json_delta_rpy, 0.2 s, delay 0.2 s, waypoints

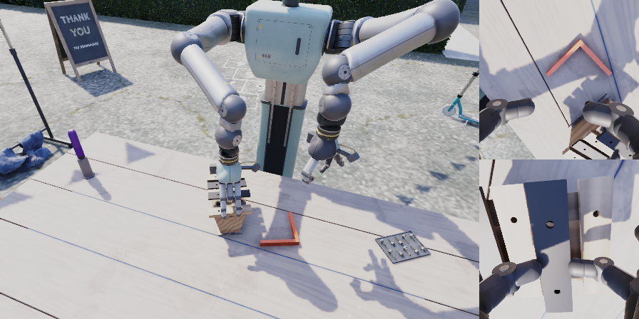R 605 -35 146, 0 1 -100, 90 44 0, 23, tips 0 -25 130, 23 78 145, 0 16 131, -23 86 142. L 550 221 262, 0 0 -100, 88 -47 0, 42, tips 0 30 129, 23 -101 131, 0 -29 130, -23 -102 129. Base. Camera 1225 193 807, -75 -24 -61, -32 95 3

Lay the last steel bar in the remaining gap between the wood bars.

{"right": {"position": {"x": 0.2, "y": 2.0, "z": -1.3}, "rotation": {"roll": 0.1, "pitch": -0.1, "yaw": 0.0}, "grip": 0.06, "thumb": {"thumb_x": 0.0, "thumb_y": 22.0, "thumb_z": -15.0}, "index": {"index_x": 0.0, "index_y": 0.9, "index_z": -0.1}, "middle": {"middle_x": 0.0, "middle_y": -29.9, "middle_z": -22.0}, "ring": {"ring_x": 0.0, "ring_y": -0.1, "ring_z": 0.1}}, "left": {"position": {"x": 0.3, "y": -1.2, "z": -0.1}, "rotation": {"roll": -0.1, "pitch": -0.1, "yaw": -0.1}, "thumb": {"thumb_x": 0.0, "thumb_y": -0.2, "thumb_z": 0.0}, "index": {"index_x": 0.0, "index_y": -1.7, "index_z": -1.7}, "middle": {"middle_x": 0.0, "middle_y": -0.9, "middle_z": 0.5}, "ring": {"ring_x": 0.0, "ring_y": 0.3, "ring_z": 0.3}}, "base": {"forward": 0.1, "left": -0.5, "turn_left": 0.0}}
